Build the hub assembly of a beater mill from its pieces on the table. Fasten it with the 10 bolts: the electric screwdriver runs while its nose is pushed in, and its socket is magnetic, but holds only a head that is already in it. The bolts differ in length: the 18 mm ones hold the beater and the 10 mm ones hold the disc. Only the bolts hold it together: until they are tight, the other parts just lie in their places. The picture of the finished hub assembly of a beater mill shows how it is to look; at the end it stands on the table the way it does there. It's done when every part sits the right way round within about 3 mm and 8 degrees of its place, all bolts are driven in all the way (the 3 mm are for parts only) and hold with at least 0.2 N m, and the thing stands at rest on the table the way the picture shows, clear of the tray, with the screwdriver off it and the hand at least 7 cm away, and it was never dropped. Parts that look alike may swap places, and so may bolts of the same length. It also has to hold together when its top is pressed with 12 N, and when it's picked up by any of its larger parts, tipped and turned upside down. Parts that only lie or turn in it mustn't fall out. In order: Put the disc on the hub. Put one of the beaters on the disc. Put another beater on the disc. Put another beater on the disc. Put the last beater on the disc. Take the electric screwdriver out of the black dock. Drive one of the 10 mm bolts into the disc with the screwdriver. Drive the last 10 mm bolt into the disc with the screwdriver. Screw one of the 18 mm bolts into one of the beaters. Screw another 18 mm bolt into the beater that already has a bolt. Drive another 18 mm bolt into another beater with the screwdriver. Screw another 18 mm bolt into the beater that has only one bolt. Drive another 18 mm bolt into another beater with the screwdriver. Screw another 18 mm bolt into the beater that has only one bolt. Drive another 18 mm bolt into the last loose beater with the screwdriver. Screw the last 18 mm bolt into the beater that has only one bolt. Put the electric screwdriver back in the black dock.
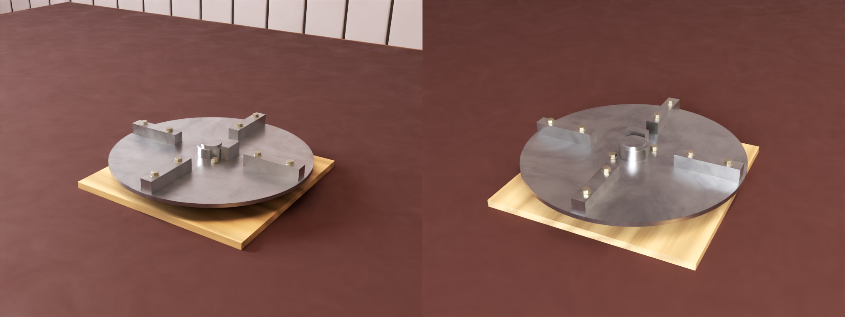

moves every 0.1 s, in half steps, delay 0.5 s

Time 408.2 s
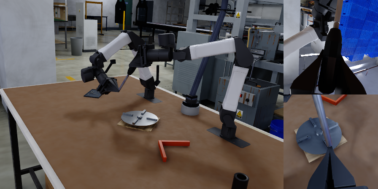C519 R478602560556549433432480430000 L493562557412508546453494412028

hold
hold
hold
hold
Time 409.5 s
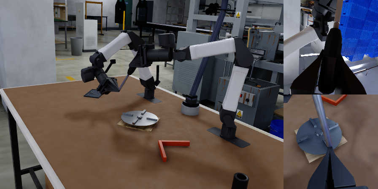C519 R478601560556548432432481430000 L493562557412508547453494412028

R461508527
R459506530
R471502525
R483502516
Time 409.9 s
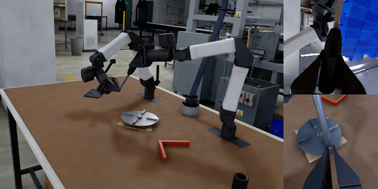C519 R478601560556548432431481430010 L492561557412507546453494412028

hold
hold
hold
hold
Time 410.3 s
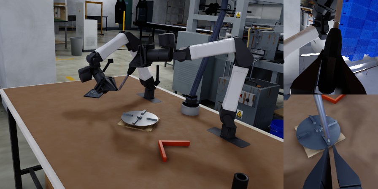C519 R473601564555549432432480430010 L492561557412507546453494412028

hold
hold
hold
hold
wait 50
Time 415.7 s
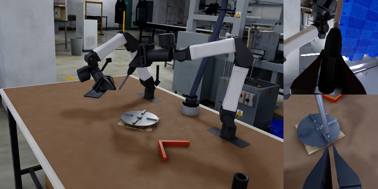C519 R472601565555549432432480430010 L492562557412507546453494412028

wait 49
R493506505 L499448502505500516500
R482506517506502501500 L500452504504498505500
R468512535513506505500 L502466505502492488500
R452526560531516510500 L503490506496484466500
R441542582544524515500 L513514509491480450500
R437548598554530518500 L533534502483476439500
R439548606556534518500 L545542492480478444500
R441546611557538517500 L532538478484484466500
R442544612557540517503 L510528473492492489500
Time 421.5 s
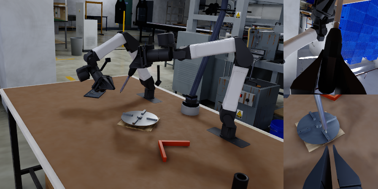C519 R469602568553552433430482431010 L493564557412518544455498411028

R445542616555542516500 L490510485
R448538619552544517497 L483510489
R452530624551546516500 L484504492
R455522626549546515500 L484496496
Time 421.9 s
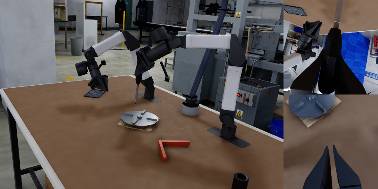C519 R458611584537575445420496440010 L501577556423557528467502406028

R460518626548546516500 L485486499502500513500
R465520622546546516500
R471530609540542514500
R480540589531534510500
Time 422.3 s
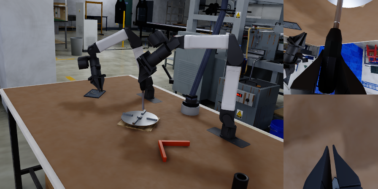C519 R449618604519592466408505462007 L502583553425562525469501405028

R490550556520522504500
R499546531
R502534513504506497500
hold
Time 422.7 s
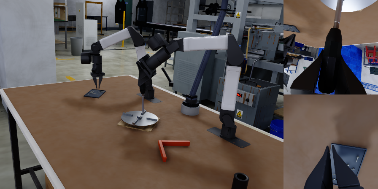C519 R442623624505599490401504489007 L502586552426562524470500405028

R503516506
R503512506501502498500
hold
hold
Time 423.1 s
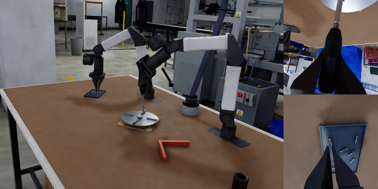C519 R440629633501600500400501500007 L502586552426562524470500405028

hold
hold
hold
hold
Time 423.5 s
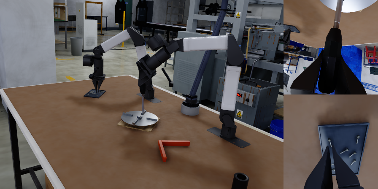C519 R441631633502600500400502501007 L502586552426562524470500405028

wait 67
R502514505501500498500 L484474500
R502524505501498498500 L482478500504500514500
R503528506 L483480498
R503528506 L485480499
R502524505 L484480500
R500520504 L486478501
R502516505 L484476500
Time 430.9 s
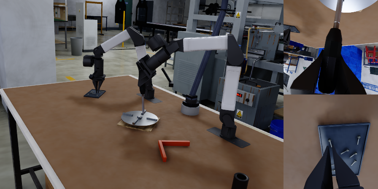C519 R441632634502600500400502501007 L502586552426562524470500405028

L484476500504500514500
hold
L486474501
L486474501
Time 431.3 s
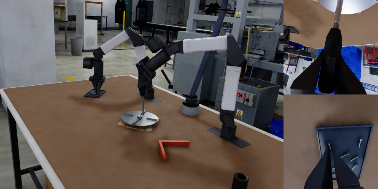C519 R440635634502600500400502500007 L502588551426562524470500405028

hold
L488476501
L489478499
L489480499
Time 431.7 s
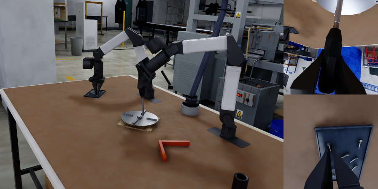C519 R440635634502600500400502500007 L502589551425562524470501405028

hold
L489482499
hold
hold
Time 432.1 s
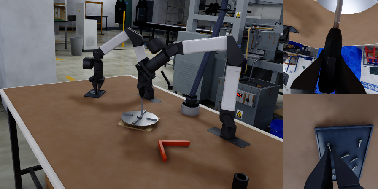C519 R440635634502600500400502500008 L501589551425562524470501405028

hold
hold
hold
hold
hold
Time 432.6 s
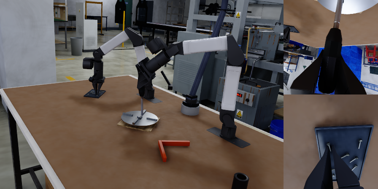C519 R440635634502600500400502500008 L501589551425561524470501405028

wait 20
R504510505501498498493 L489480499
L488470498
L481452497503500511500
L481444497502502510500
L480446499502502510500
L482460504502502510500
L486482506502500508500
